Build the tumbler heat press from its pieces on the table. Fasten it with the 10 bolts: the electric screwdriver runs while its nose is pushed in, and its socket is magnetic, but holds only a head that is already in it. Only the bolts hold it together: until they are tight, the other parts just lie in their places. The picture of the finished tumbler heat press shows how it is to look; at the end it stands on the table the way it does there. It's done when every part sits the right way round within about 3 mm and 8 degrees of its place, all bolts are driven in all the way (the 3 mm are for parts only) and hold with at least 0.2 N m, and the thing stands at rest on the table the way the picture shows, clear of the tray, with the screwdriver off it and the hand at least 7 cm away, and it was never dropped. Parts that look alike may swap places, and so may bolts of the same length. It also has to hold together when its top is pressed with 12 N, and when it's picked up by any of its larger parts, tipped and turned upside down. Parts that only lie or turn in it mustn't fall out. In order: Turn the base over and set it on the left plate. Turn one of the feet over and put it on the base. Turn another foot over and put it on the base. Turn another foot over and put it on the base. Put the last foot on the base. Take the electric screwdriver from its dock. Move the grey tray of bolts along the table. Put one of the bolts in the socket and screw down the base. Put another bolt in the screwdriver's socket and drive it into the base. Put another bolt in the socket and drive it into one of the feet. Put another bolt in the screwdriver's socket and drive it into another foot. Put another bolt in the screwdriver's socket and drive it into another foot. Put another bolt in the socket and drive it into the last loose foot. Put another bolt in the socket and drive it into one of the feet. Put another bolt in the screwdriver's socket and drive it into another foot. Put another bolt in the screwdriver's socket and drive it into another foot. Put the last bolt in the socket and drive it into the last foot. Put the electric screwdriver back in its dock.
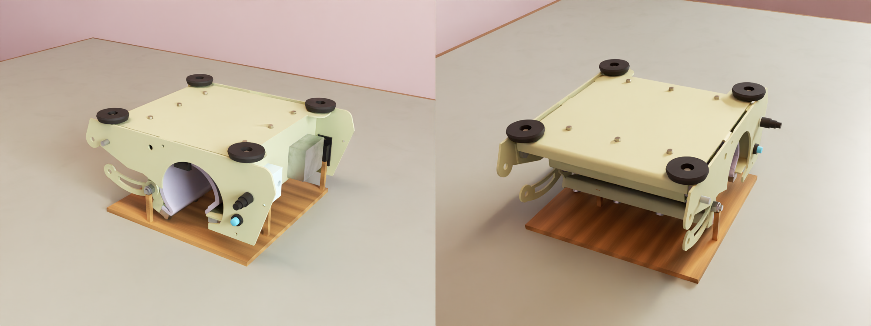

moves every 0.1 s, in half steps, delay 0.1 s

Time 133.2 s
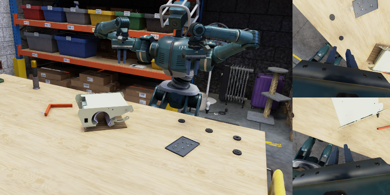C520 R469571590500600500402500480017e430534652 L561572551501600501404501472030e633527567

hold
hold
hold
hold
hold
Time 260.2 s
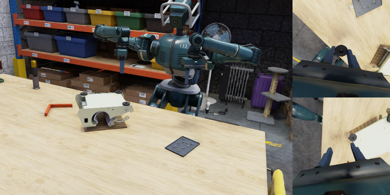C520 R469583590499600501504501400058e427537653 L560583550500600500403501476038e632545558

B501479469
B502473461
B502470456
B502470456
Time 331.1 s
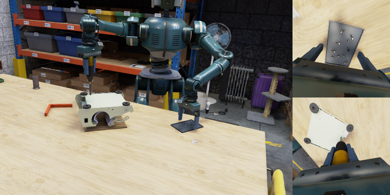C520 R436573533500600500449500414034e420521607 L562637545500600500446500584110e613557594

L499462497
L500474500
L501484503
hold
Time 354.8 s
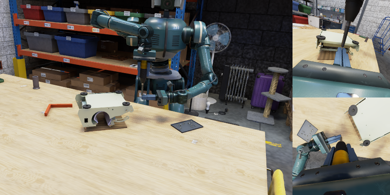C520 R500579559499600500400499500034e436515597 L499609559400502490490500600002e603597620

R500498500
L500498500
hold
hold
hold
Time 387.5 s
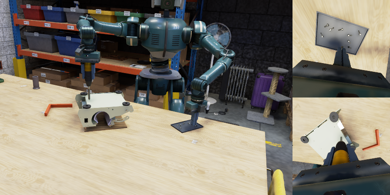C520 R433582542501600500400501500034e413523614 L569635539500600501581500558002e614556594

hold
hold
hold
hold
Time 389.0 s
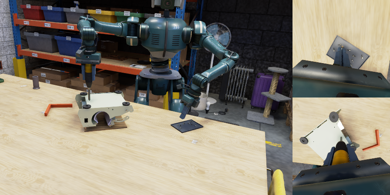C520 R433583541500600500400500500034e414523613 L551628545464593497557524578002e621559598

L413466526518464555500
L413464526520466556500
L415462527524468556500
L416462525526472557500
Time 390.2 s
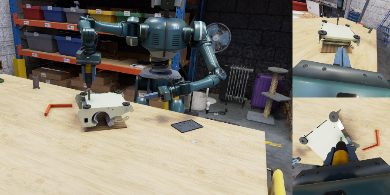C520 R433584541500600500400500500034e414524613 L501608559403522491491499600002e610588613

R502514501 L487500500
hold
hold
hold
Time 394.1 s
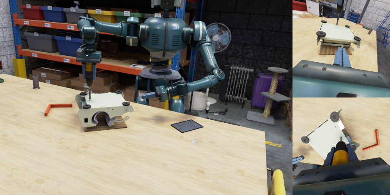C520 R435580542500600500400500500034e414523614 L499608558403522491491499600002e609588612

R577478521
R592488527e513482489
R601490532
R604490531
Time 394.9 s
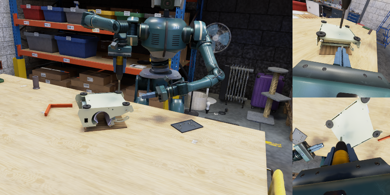C520 R475574553500600500400500500034e423516606 L499608558403522491491499600002e609588612

R602496530
R589498528
R572500523
R549502515
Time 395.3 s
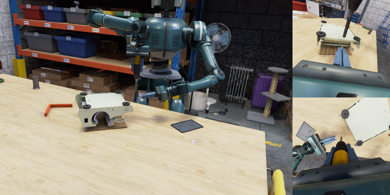C520 R493573559500600500400500500034e431514600 L499608559403522491491499600002e609588612

R526504507
R508504502
hold
hold
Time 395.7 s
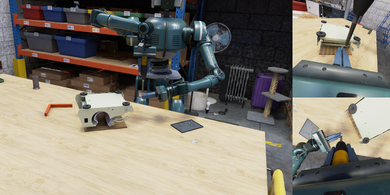C520 R500575561500600500400500500034e435514598 L499608559403522491491499600002e609588612

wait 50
R500500500
R499502497
R498506492
R497510489
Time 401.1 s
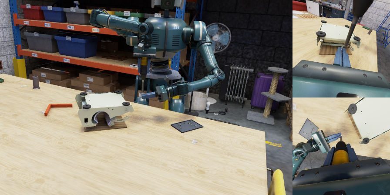C520 R500575561500600500400500500034e435514598 L499608559403522491491499600002e609588612

R499512490
R500512496
R500512500 L500498500499500502500
R499516502 L498496499498500508500
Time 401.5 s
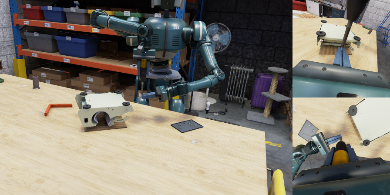C520 R499578559500600500400500500034e435515597 L499609559403523491491499600002e609588612

R499518502 L496492500498500517500
R499516502 L496490500498500524500
L496490500496500528500
R499510502 L497490501497500523500
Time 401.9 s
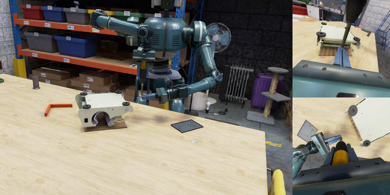C520 R499579559500600499400500500034e435516597 L499609558401512491491499600002e605594618

L499492502498500517500
R499504502
R499500502
R499496502
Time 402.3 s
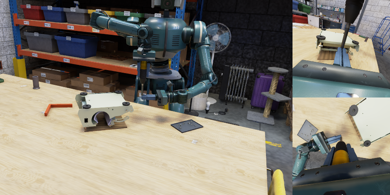C520 R499579559500600500400500500034e435516597 L499608558400503491491500600002e602597620

R500496500 L499496502501500503500
R500498500
hold
L500498500
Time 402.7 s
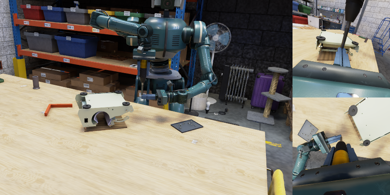C520 R499578559500600500400500500034e435516597 L499608558400502491491499600001e602597620

hold
hold
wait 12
L500500500499500502514
L500498500499500502509
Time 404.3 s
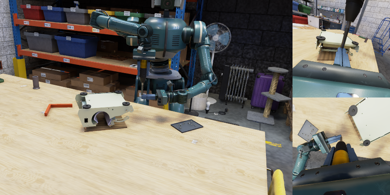C520 R499578559500600500400500500034e435516597 L499608558400502491491499600001e602597620

hold
L499498502500500500500
hold
R500500500
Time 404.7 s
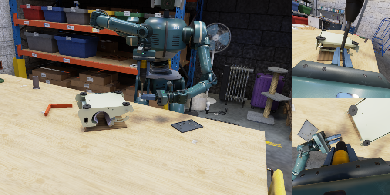C520 R499578559500600500400500500034e435516597 L499608558400501491491500600009e602597620

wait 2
R500496500
R500490500
R500482500
R498474499 L504502500501500498500
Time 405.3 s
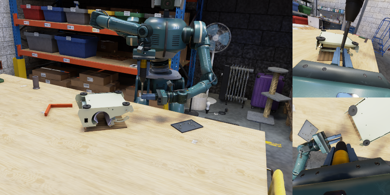C520 R499577559500600500400500500034e435516597 L499608558400501491491500600009e602597620

R492468498 L506502501500500496500
R474470497e486484513 L521504500502500488500
R453480495 L538506500503500477500
R429494489 L563514498506500460500
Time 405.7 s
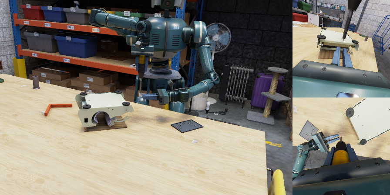C520 R494572558500600500400500500034e431513600 L503608558401510491491499600009e608593618

R409504483 L583522495508500447500
R402510483 L598532487512498440500
R403514486 L604542481516496438500
R419518490 L608546477517494436500e545404459
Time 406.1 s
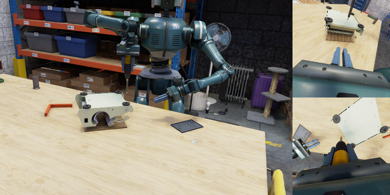C520 R474574555500600500400500500034e421517607 L522615556414550492488495599009e625575609

R442524494 L609546475516494438500
R468524496e490506510 L612546474514492437500
R488520498 L610546478512490436500
R498510499 L612544479512490436500
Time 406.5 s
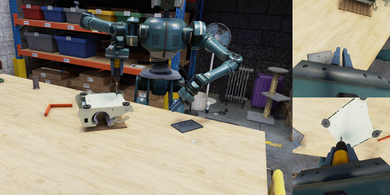C520 R466579554500600500400500500034e417519611 L543624552441580494480492598009e629563604

R500504500 L616542479512490436500
L609540480510490439500
L595534481507492445500
L572524485505494457500
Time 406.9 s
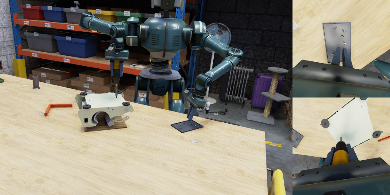C520 R466580554500600500400500500034e417519611 L566632547482598498470496595009e627555599

L547514489504496472500
L525508495501498485500
hold
hold
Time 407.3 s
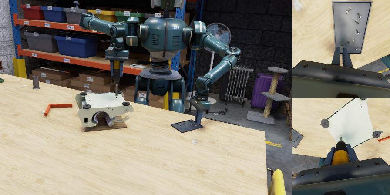C520 R466580554500600500400500500034e417519611 L576635545500600500467500594009e623553597

hold
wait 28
R500500500 L500502500
R500502496 L501510503500494500500
R499504493 L501518503500492500500
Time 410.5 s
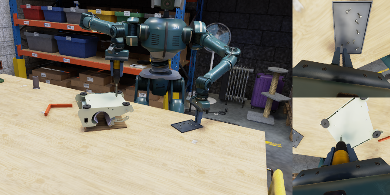C520 R466580554500600500400500500034e417519610 L575635545500600500467500594009e623553597

R500504496 L501522503500492500500
R499504497 L500520500500494500500
R500504500 L500516500
R498506499 L500510500
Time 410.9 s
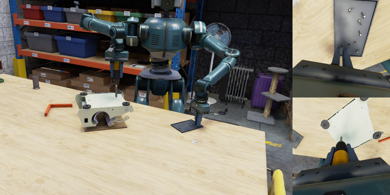C520 R466581553500600500400500500034e418520610 L576639546500600500462500592009e622555597

hold
L500502500
L500502500500500500491
R501498498
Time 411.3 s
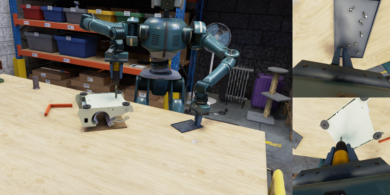C520 R466582553500600500400500500034e417520610 L576640546500600500462500592009e622556597

hold
hold
hold
hold
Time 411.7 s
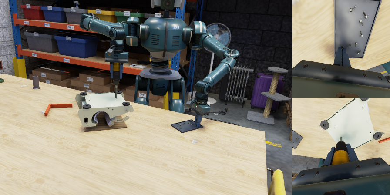C520 R466582552500600500400500500034e418520610 L576640546500600500462500592002e622556597

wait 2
L501500503
L501494503
L500482500
L498474499
L500476500
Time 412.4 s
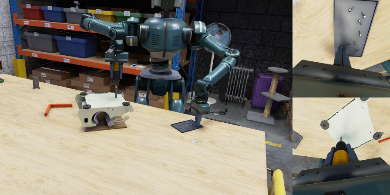C520 R466582552500600500400500500034e418520610 L575637546500600500462500592002e623554597

L500484500
hold
hold
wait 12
R500500500 L492496502500500504500
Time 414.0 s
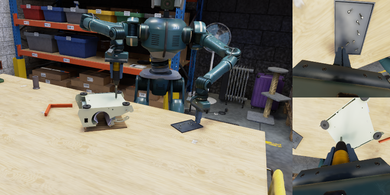C520 R466582552500600500400500500034e418520610 L575635546500600500462500592002e623553597

R500504500 L477492504500502513500
R500508500 L454484509497506526500e514498508
R501512503 L430478516495510538500
R501516503 L407468520493510551500
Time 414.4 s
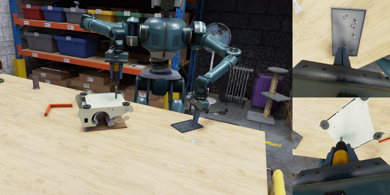C520 R466583552500600500400500500034e418520610 L570634547491600500464497593002e625553598

R501516503 L392462523491512559500
L387458523489512562500
L386456522488512564500
R500512500 L387456520485512565500
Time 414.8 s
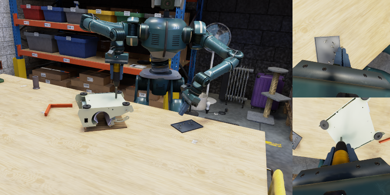C520 R466584553500600499400500500034e418521610 L549626551453588495474491596002e629558602

L387456518483512564500
L391456520483510564500
L394454520484508562500
R500512500 L402458517486504556500
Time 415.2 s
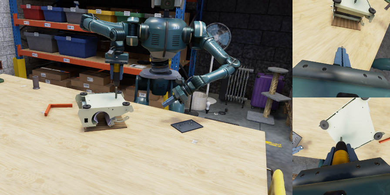C520 R466584553500600500400500500034e418521609 L523615556415552493488494599002e624576609

L408464514487502545500
L423478508490502531500
R500512500 L436488501495500518500
L455496498498500508500
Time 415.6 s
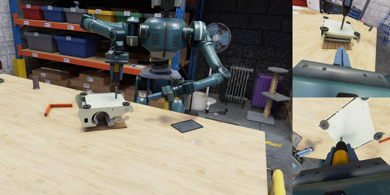C520 R466584553500600500400500500034e418521609 L506609559404526491491499600002e615586613

L473498499
R500512500 L489500499
L496502498
hold
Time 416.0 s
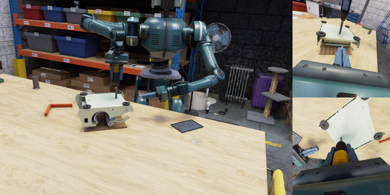C520 R466584552500600500400500500034e418521609 L500608559403522491491499600002e609588612

R502512501
hold
hold
R499512502
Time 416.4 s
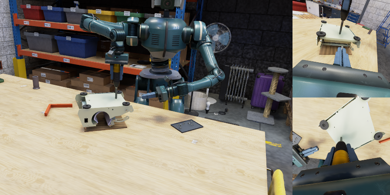C520 R466584553499600500400499500034e418521609 L499608559403522491491499600002e609588612

R500512500
R500512500
R500512500
hold
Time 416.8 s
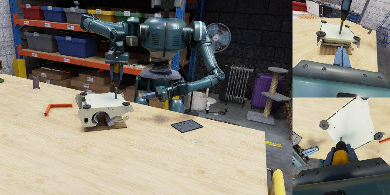C520 R466584553499600500400499500034e418521609 L500608559403522491491499600002e609588612

R500512500
hold
R500512500
hold
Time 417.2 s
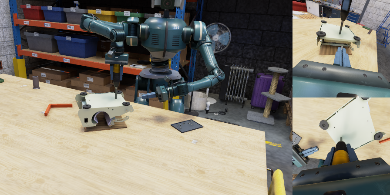C520 R466584552499600500400499500034e418521609 L500608559403522491491499600002e609588612

R500512500
hold
hold
R500512500
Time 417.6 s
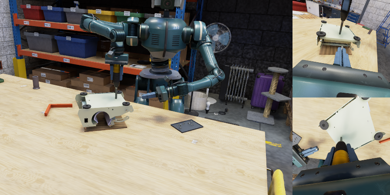C520 R466584552500600500400500500034e418521609 L500608559403522491491499600002e609588612

hold
hold
hold
hold
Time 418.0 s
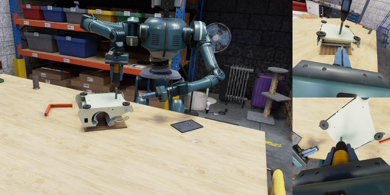C520 R466585552500600500400500500034e418521609 L500608559403522491491499600002e609588612

hold
hold
hold
R500510500500500500500
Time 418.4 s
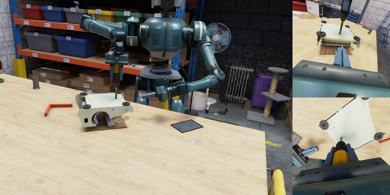C520 R466585552500600500400500499034e418521609 L500608559403522491491499600002e609588612

hold
hold
hold
hold
